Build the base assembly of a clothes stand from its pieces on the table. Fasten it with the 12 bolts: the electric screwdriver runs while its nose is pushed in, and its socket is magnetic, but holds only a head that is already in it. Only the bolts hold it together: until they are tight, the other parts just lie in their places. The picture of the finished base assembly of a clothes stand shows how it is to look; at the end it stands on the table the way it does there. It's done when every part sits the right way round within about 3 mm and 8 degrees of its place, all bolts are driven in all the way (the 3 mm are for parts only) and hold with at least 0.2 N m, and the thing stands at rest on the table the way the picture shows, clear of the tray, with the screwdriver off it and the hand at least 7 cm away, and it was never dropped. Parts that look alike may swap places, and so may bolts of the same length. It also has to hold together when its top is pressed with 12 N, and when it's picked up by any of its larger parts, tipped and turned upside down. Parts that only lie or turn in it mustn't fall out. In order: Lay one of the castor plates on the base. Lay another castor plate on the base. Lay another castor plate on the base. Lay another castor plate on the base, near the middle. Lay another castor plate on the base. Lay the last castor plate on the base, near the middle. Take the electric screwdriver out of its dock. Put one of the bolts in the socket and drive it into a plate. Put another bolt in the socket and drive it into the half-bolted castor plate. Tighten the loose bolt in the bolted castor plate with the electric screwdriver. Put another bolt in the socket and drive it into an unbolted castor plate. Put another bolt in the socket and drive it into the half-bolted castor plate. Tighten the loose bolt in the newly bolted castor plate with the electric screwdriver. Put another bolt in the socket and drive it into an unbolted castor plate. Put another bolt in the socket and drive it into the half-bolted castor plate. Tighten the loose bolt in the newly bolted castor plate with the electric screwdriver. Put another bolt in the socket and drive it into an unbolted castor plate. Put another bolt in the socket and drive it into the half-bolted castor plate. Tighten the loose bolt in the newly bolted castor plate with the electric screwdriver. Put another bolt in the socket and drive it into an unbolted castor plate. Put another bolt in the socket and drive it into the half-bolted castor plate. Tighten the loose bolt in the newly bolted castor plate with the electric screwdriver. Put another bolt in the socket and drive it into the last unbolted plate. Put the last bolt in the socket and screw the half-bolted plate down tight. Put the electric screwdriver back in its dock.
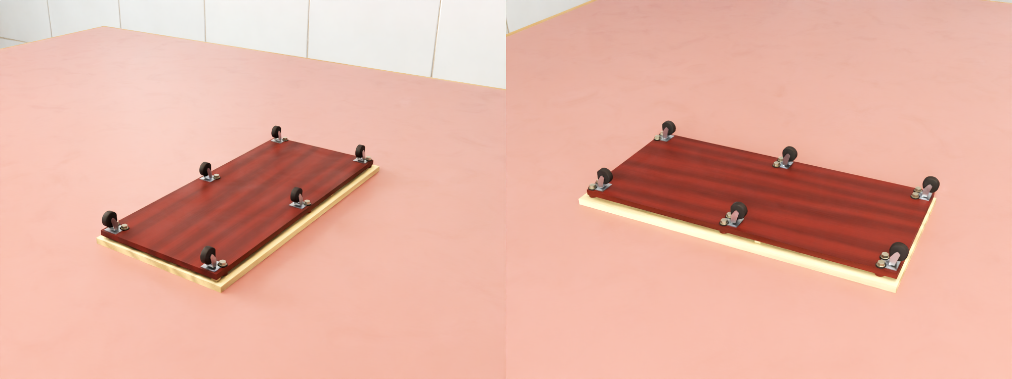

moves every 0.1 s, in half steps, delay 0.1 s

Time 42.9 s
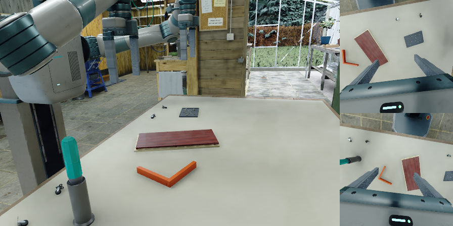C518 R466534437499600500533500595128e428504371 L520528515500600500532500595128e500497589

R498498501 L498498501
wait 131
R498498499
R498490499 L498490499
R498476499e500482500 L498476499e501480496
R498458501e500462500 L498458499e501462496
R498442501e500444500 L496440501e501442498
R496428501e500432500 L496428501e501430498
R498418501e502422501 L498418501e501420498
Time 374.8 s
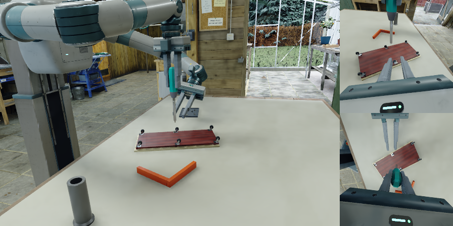C518 R502549463500600500582500442028e445494400 L507584494457559432410471532030e500518613

R493540431 L520514658612468510500
R493542452 L522512659613456498504
R494540477 L525508655608444486500
R496532493 L528506652603434474503e516372473
R499524498 L529504642591430466500
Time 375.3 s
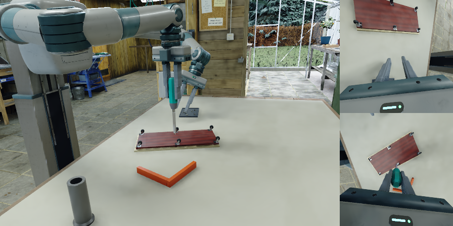C518 R502558453500600500582500442028e440498395 L511587523465591477410460482042e506491612

R501520498 L528500631581430459500
R499518498 L523512600561444464500
R499514498 L514526567541462474500
R499510498 L508536538521480485500
R498510499 L503536520e504512478
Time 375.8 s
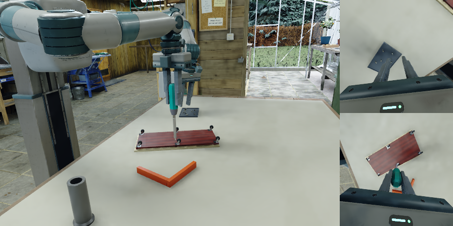C518 R502562453500600500582500442028e439499395 L515590544487599511422497438042e507480608

R500508500 L499530510
R498506501 L496524505
R498502499 L498514501
hold
R498502499
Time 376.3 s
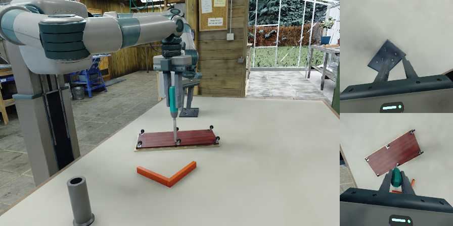C518 R502564452500600500582500442028e439501395 L515595546489598513423500436042e507482606

R498502501
R498504501
R498504501
R498502499
hold
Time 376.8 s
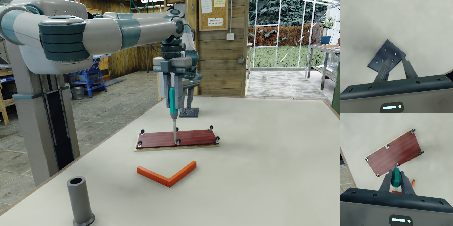C518 R502565453500600500582500442028e439502395 L516596546489598513423500436042e507482606

hold
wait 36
L498498499502500501473
R498496501 L498502499507498504500
L499508498512496510467
L499514498512496510500
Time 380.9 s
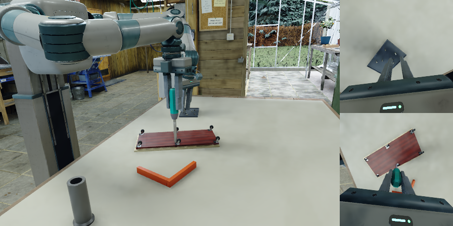C518 R502565452500600500582500442028e439502395 L515596546487598515424500436007e508483604

R498498499 L501516498510496507500
R498502499 L498516501
R498502501 L498514501
R498502501 L498512501
R499502502 L498510499500500500500
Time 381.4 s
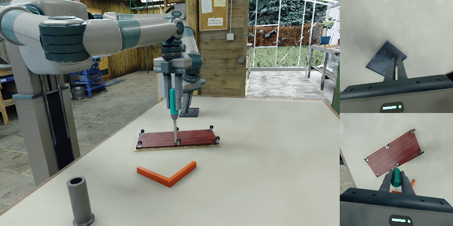C518 R502565452500600500582500442028e439502395 L516599546483596520425500434007e508486600

L499508498
R497502503 L499506498
R493502502 L498506499
R492502500 L496504501500500500503
R494502498 L496502501500500500503
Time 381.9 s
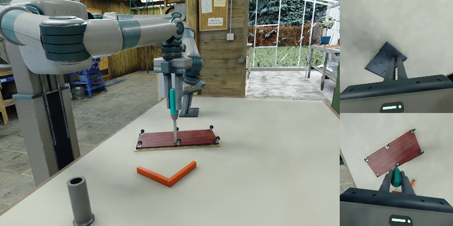C518 R502566453501600500582499442028e439502395 L516601545483596520425500434010e509487599

R499502498 L498502501500500500496
R500502500
R501502502
R501500504
R499500504 L498502501500500500495
